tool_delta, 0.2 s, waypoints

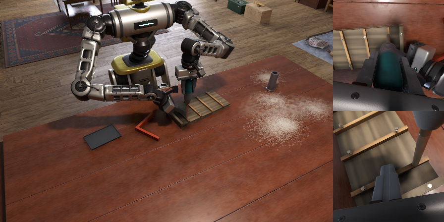R 66 838 983, 69 70 22, 30 0 -95, 0. L 92 684 942, 0 100 0, -97 0 -25, 34. Base. Camera 880, 0 65 76, 100 1 0

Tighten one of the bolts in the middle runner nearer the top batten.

R495500503500498500500 L500499489500499500466 B500500500
